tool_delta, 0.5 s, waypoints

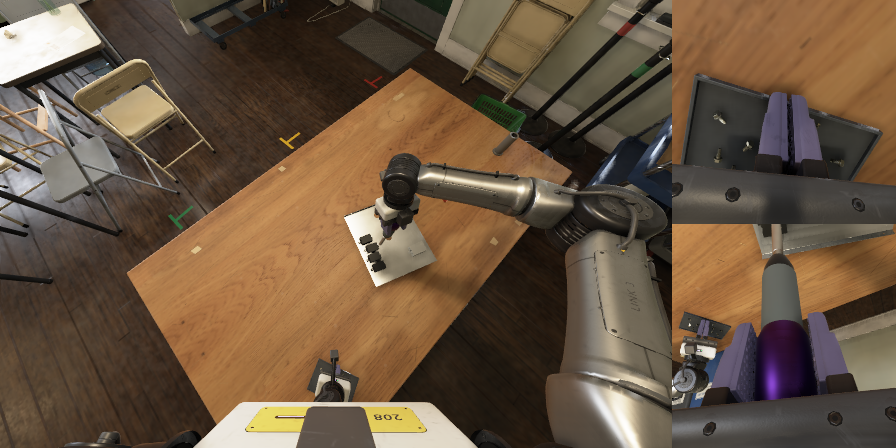R 158 573 220, 10 96 -27, 93 1 38, 36. L -3 864 -187, 7 95 30, 97 0 -24, 2. Base. Head 0 69. Camera 884, 0 93 36, 100 0 0

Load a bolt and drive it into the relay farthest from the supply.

R495496501500500500465 L504500492500500500498
